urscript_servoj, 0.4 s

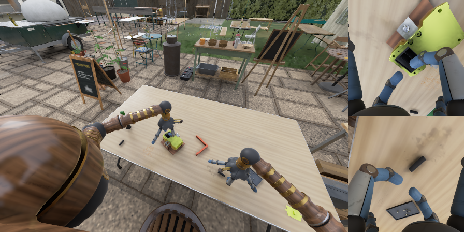R joints 69 52 -110 122 48 -96 72, 487 -209 811, 0 0 -100, 97 -24 0, 26, tips 0 -23 163, 146 0 157, 0 22 163, -145 0 159. L joints 64 59 -96 107 58 -93 111, 613 300 854, 1 0 -100, -40 -92 0, 29, tips 0 25 163, 145 0 159, 0 -24 163, -144 0 160. Torso joints 393. Base. Head 23 46. Camera 111 31 1639, 64 27 -72, 38 -92 0
servoj([1.1983, 0.9043, -1.9268, 2.1313, 0.8340, -1.6672, 1.2648]) # right
rq_move(221) # right
set_thumb([0.000, -0.023, 0.163]) # right
set_index([0.146, 0.000, 0.157]) # right
set_middle([0.000, 0.022, 0.163]) # right
set_ring([-0.145, 0.000, 0.159]) # right
servoj([1.1101, 1.0240, -1.6788, 1.8676, 1.0119, -1.6253, 1.9298]) # left
rq_move(218) # left
set_thumb([0.000, 0.025, 0.163]) # left
set_index([0.145, 0.000, 0.159]) # left
set_middle([0.000, -0.024, 0.163]) # left
set_ring([-0.144, 0.000, 0.160]) # left
set_torso([0.393])
set_base([0.000, 0.000, 0.0000])
set_head([0.3944, 0.7986])

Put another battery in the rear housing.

servoj([1.1980, 0.9048, -1.9255, 2.1327, 0.8350, -1.6685, 1.2654]) # right
set_index([0.147, 0.000, 0.157]) # right
set_middle([0.000, 0.023, 0.163]) # right
set_ring([-0.147, 0.000, 0.158]) # right
servoj([1.1030, 1.0548, -1.6469, 1.8967, 1.0526, -1.6578, 1.9488]) # left
rq_move(193) # left
set_thumb([0.000, 0.035, 0.165]) # left
set_index([0.147, 0.000, 0.157]) # left
set_middle([0.000, -0.036, 0.166]) # left
set_ring([-0.147, 0.000, 0.157]) # left
set_base([0.000, 0.000, 0.0001])
set_head([0.3919, 0.7986])
